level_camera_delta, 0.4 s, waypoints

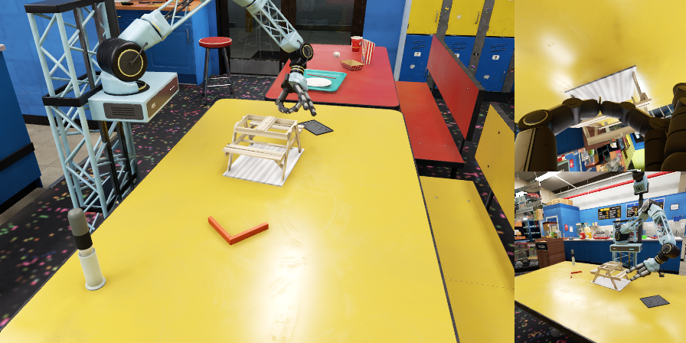R 126 617 1602, -23 74 -63, 75 -28 -60, 0, tips 0 -13 158, 30 112 168, 0 10 160, -30 112 167. Base. Camera 729, 0 49 87, 100 1 0

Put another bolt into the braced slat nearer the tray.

R430470450463457523500t500500500i500499500m500497498r500498501 B500500500
